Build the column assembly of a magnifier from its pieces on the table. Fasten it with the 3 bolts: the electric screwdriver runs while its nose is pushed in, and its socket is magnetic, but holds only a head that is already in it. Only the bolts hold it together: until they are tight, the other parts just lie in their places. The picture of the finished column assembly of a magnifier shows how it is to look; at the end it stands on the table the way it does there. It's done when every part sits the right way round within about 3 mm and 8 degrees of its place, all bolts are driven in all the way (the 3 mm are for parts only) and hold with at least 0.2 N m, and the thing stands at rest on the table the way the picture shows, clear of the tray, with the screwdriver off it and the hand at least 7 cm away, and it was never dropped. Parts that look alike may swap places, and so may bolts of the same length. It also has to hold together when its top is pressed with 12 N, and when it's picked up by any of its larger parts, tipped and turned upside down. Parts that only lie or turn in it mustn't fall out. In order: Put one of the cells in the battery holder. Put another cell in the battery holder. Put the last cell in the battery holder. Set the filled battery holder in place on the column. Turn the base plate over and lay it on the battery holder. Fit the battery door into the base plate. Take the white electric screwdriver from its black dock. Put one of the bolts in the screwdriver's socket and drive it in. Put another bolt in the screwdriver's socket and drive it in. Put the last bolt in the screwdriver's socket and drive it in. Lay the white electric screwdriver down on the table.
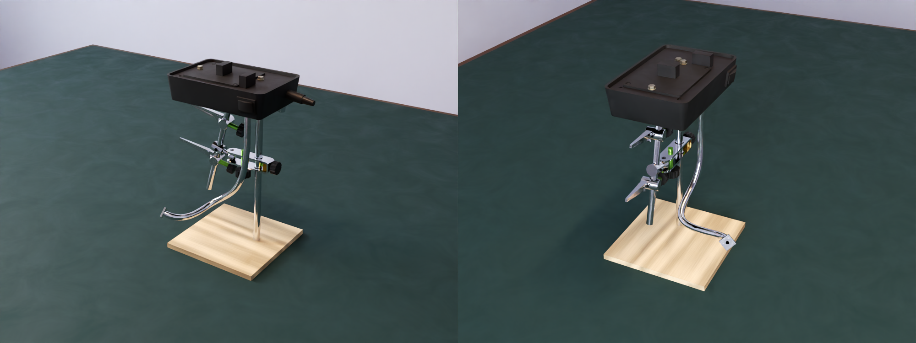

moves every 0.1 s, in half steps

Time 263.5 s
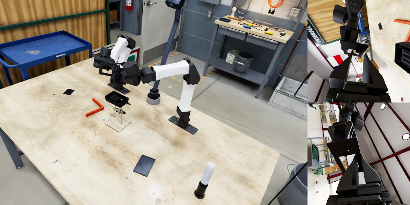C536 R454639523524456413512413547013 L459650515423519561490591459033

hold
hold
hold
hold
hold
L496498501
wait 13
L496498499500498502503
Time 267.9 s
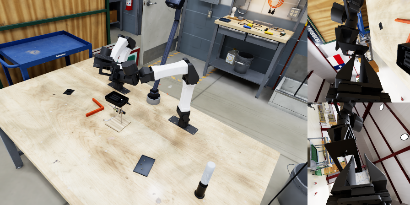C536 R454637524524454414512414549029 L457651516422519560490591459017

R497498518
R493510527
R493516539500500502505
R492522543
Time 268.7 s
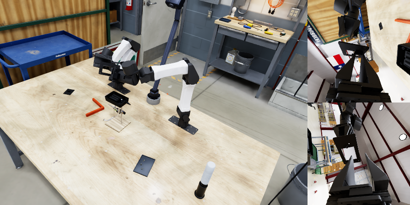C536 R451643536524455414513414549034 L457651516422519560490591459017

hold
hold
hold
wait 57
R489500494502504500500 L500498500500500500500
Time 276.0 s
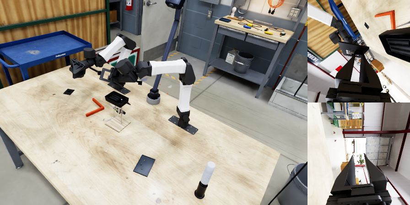C536 R397662519453494412522402496029 L459660512429542556483567428017

R398574516541538495500 L520512465441528512500
R404580526544536493500 L522516457441530510500
R411582533546534494500 L523522451441530510500
R417586542550532493500 L520524443444530508500
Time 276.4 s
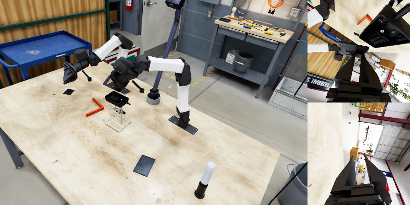C536 R379677525434520427513408463029 L465666503438562548465533413017

R424588552552530491497 L517524436448528505500
R436590566555528489507 L512520443457524505500
R446590576557524488500 L511516459467520504500
R456584586559520486500 L506510475479514504500
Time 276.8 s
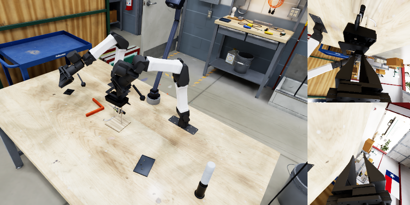C536 R367695538426548453498428430026 L469672493446575538451509413017

R463578593560518482500 L500504486489508506500
R474574603562514481500
R483570607563512477497 L496494497
R496560605561508474500
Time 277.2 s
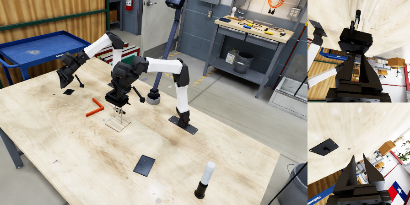C536 R362709557431571485483465408023 L469674491447576537450507414017

R503552600557504474500
R507542585547502478500
R509534565536500482500
R507526542522500488500
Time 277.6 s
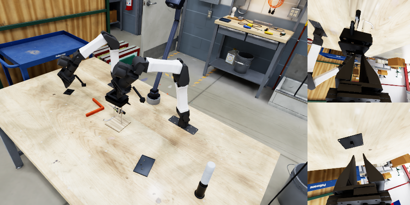C536 R364717572442581509479496402023 L469674491447576537450507414017

R502520523511500494500
R500512510
hold
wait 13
L494488499
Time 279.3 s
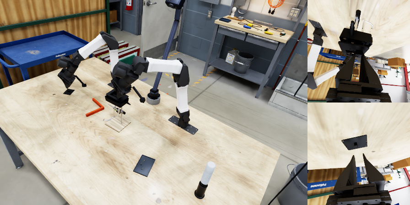C536 R364719574443582510479498402023 L469674491447576537449507414017

L492490499501502508500
L492492497500502510500
L490494500500502512500
hold
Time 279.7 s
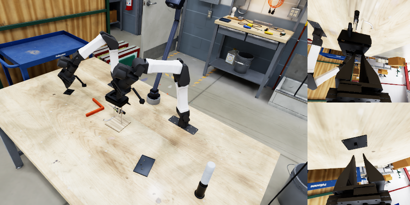C536 R364719574443582510479498402023 L468676491446575538449506414017

L492488501
hold
hold
L496482501
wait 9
L495484503503502509500
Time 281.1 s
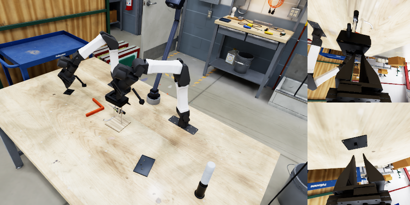C536 R364719574443582510479498402023 L468676491445575538449506414017

hold
L495488505
L495488505
L498490500
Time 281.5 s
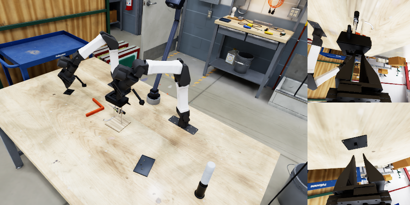C536 R364719574443582510479498402023 L468677491445574538449506414017

hold
L498486502
L498486502
L495490503
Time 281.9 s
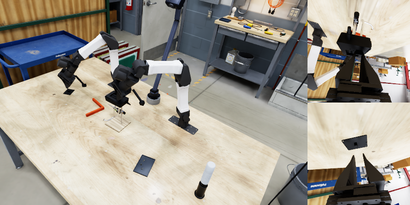C536 R364719574443582510479498402023 L469678491445574538448506415017

L495494505501502504500
L493494505
L493492503
hold
L493490505499500504500
L491490505500502502500
L491488505498502500500
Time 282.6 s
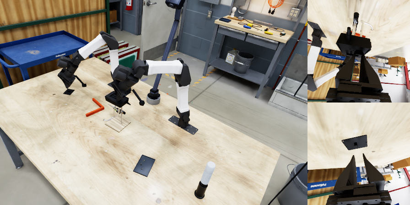C536 R364719574443582510479498402023 L468678492446575538448506415017

L491488505496502499500
L493488505496502499500
L494488499498500502500
L495488495
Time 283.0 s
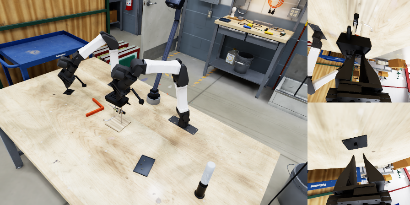C536 R364719574443582510479498402023 L468678491449578536449506414017

L496488497499500504500
L498488500
L495492503499502504500
L495494507500502502500
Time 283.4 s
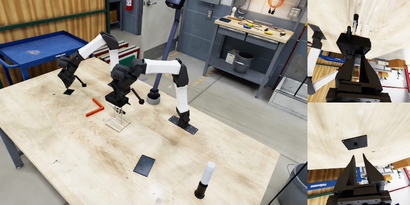C536 R364719574443582510479498402023 L468678491449578536448506415017

L493498503
L493500505500500502500
hold
L493496503
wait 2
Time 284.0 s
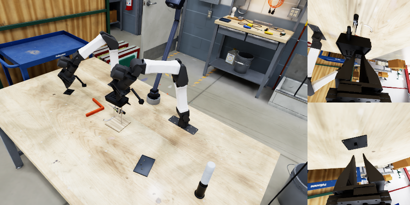C536 R364719574443582510479498402023 L468678492450579536449506414017

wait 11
L493494503499500504514
L491492503499500504509
L491492503501500506500
hold
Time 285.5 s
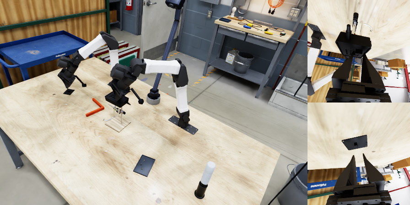C536 R364719574443582510479498402023 L467678492448578536449505414026

hold
hold
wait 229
R500502502502500498500 L500496502
R500502502503494496500 L498490502
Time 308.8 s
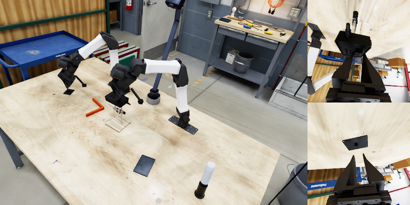C536 R364719574444582511479499402023 L467678492448577536448505414026

R500498502503488494505 L496482499502500502504
R500498498506474491500 L499472492501496504500
R500498500508464487500 L505468485502492502500
R502500502509454483500 L520466465502482500500
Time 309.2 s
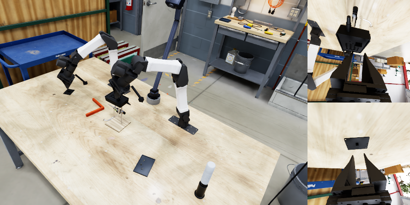C536 R365719574448585504499504400028 L467672490445576534452504413030

R502498502509444481500 L533462449502472502510
R500496500507440483500 L547468431503460507500
R496494499506438487504 L557476419503452509508
R496494501504436489500 L568488412503446509500
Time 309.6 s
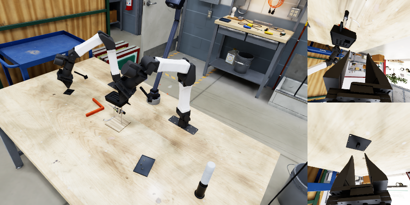C536 R364718574459590489540507408032 L477667475434573518478505403048

R496496501502436490500 L576496414505442509508
R496496499502436490500 L585502422504440511500
R498496498501436492500 L588504426504440511507
R499496496501436492500 L588510428504440513500
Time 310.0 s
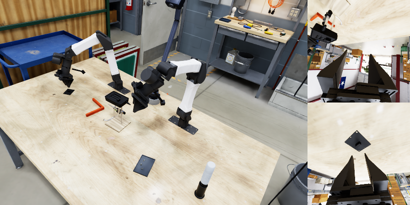C536 R364717574472593475575505434032 L493668459427568492518507402063

R500498498501436492500 L586516428502442513503
R500502498501440494500 L580522425498444512500
R502506498501448494500 L571524419494446511500
R502508498501458496500 L565526408490450510500
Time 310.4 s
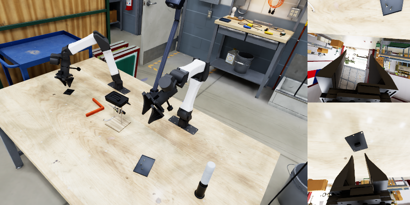C536 R365718574487594468595502468032 L507672444430561463552508415066

R500512498501470496500 L564524402488454508500
R502514498500482498500 L570522403486454508500
R502514500 L575520408486454508500
R502510502498498498500 L582520415487454506500
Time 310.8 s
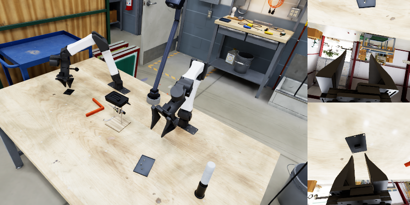C536 R365720574491594468598502478032 L521677425443554438576505435066

L587518420485456505500
L596516428485456505500
L603516433485454505500
L605514443483454505500
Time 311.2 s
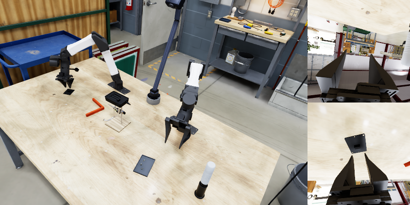C536 R365720573492594467598501479032 L540680410464545418592502461066

L608512452483454507500
L610512464483456507500
L613512469483456505500
L606516476485460503500
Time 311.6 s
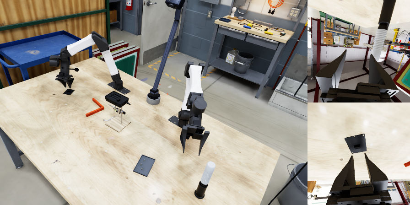C536 R365720573492594467598501479032 L561683403489533406599503489066

L596516476487464504500
L573516478491474505500
L552514483495482503500
L529506485496490501500
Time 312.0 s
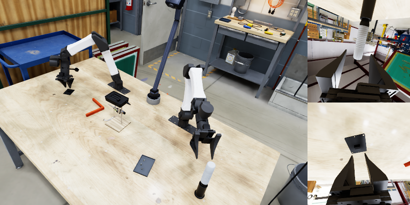C536 R365720573492594467598501479032 L574684399504527404600504505066

L513502486
L504502490
hold
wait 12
R500504500
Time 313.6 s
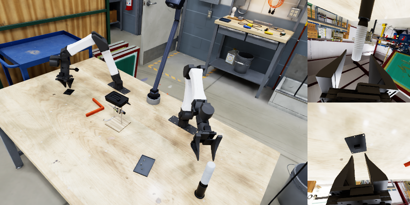C536 R365720573492594467598501479032 L575685398504527404600504505066

R500508502500500500500
R502514502500500500503
R501522504
R499526504502498500495
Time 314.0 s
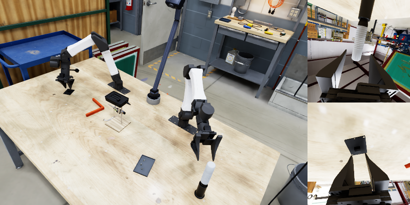C536 R365722574492594467598501479034 L575685398504527404600504505066

R499528504
R499528504
R502524502
R500520502
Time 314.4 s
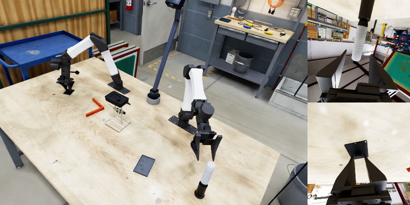C536 R365727574491594468598502479029 L575685398504527404600504505066

R500514502
R500512502500500500503
hold
R500506502500500498495 L505496497
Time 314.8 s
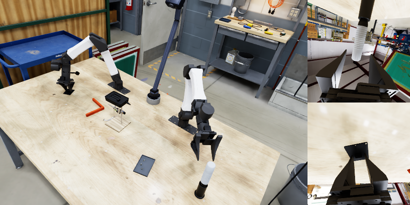C536 R365728574491594468598502479032 L575685398504527404600504505066

R500504502500500498477
hold
hold
hold
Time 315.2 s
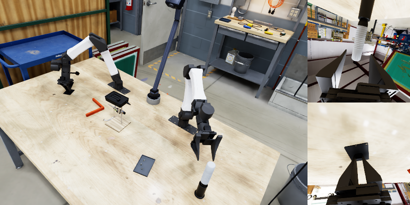C536 R365728574492594468598501479017 L575685398504527404600504505066

R500502502500500500500
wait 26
R500492498
R499480494500500502500
R498468498500508502500
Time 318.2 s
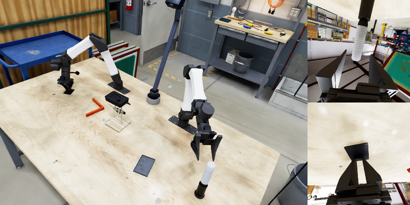C536 R365727574492594468598501479017 L575685398504527404600504505066

R498462498500516502500
R496464499500528500500
R494470499502540500500
R496482497502552498500
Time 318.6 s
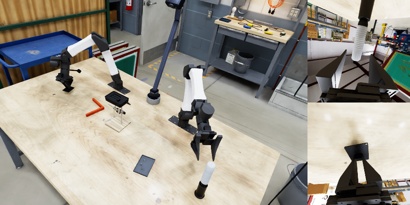C536 R365721574486595471591501458017 L575685398504527404600504505066

R500490498500560498500
R500494498498566500500
R499496496498568502500
R499498496498566502500
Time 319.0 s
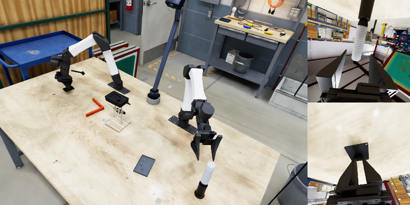C536 R365721573476595479564499423017 L575685398504527404600504505066

R496498497499566504500
R498500502501566506500
R495502503501562506500
R497510504501554506500
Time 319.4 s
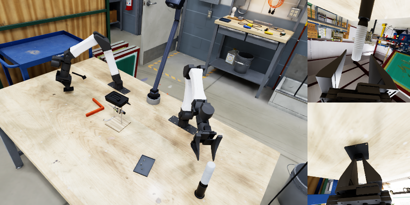C536 R364722574467594492525500403017 L575685398504527404600504505066

R497520504501544504500
R500528502502530502500
R500528502500518502500
R500526502
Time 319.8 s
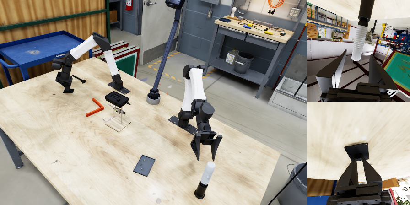C536 R364726574464593498506501400017 L575685398504527404600504505066

R500524502500504500500
R500518502
R502512500
R502510500
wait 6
R500502502
R500494502500500500514
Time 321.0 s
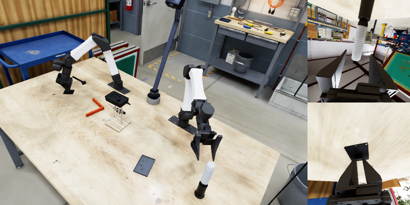C536 R364728574464593498506500400017 L575685398504527404600504505066

R500492500500500500512
hold
hold
hold
R494492499
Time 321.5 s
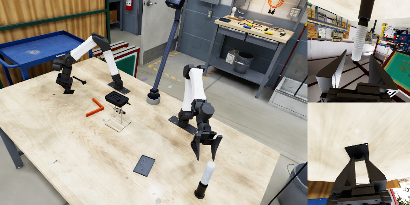C536 R365728574465594498506501400029 L575685398504527404600504505066

hold
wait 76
R498494500
R498488500
R498482502500500500500
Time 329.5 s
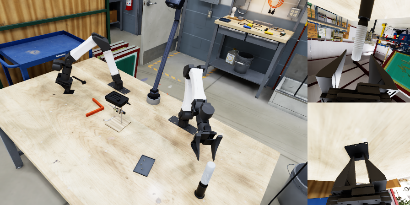C536 R364727574465594498506501400029 L575685398504527404600504505066

R497472504500496500500
R499466504498488500503
R501464504498478500500
R503466505496466497495
